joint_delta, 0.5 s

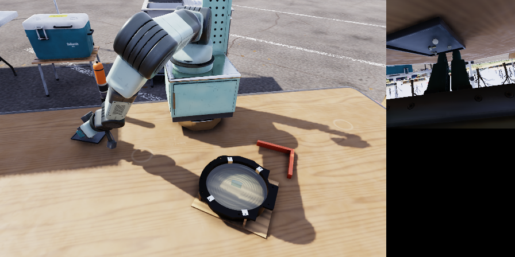R joints 22 78 -37 123 51 -22 45, 72 -460 33, -47 -65 -60, 81 -58 0, 10. Camera 814 -186 591, -77 16 -62, 18 98 2

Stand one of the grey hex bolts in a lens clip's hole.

R512510502487495498501501
